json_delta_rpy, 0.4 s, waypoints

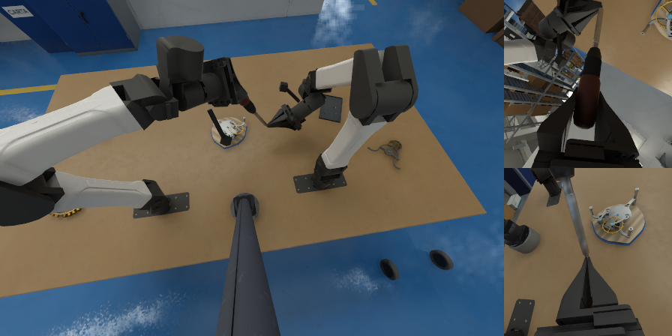R 276 -134 103, -17 80 -58, 99 14 -10, 1. L 275 -32 258, 65 -66 -39, 50 75 -44, 34. Camera -103 -9 621, 38 -6 -92, -15 -99 0

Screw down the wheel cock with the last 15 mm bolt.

{"right": {"position": {"x": -1.2, "y": -1.2, "z": -5.5}, "rotation": {"roll": 0.0, "pitch": -0.4, "yaw": 0.4}, "grip": 0.00}, "left": {"position": {"x": 0.1, "y": 0.3, "z": -0.3}, "rotation": {"roll": 0.1, "pitch": 0.0, "yaw": -0.2}, "grip": 0.33}}
